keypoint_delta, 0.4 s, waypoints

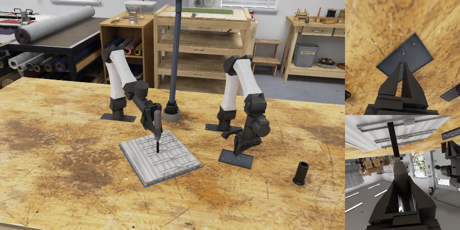R -52 665 1035, 56 29 -78, 81 0 58, 31. L 300 753 1003, -8 100 -1, -28 -1 96, 10. Camera 798, 1 49 87, 100 -2 0

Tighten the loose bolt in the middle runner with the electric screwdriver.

R500500500505500503497500498 L513510508517501504520500505
